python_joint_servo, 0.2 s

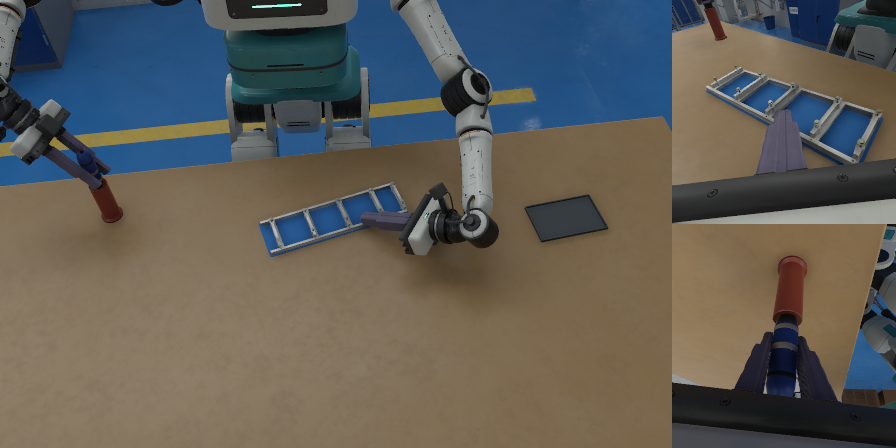R joints 78 94 -87 99 -51 71 100, 388 -389 894, 17 62 -77, -96 27 0, 30. L joints 51 30 -51 41 -63 106 -114, 446 170 787, -45 -80 -40, -87 49 0, 0. Torso joints 312. Base. Camera 1350 150 1920, -62 -3 -78, 1 100 -5
right.servo_j([1.365, 1.645, -1.515, 1.724, -0.891, 1.233, 1.753])
right.gripper.move(0.030)
left.servo_j([0.896, 0.523, -0.897, 0.723, -1.107, 1.848, -1.989])
left.gripper.move(0.000)
torso.move(0.312)
base.move(0.000, 0.000, 0.000)

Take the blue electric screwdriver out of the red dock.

right.servo_j([1.366, 1.645, -1.513, 1.725, -0.893, 1.234, 1.756])
right.gripper.move(0.000)
left.servo_j([0.894, 0.524, -0.901, 0.725, -1.116, 1.841, -1.988])
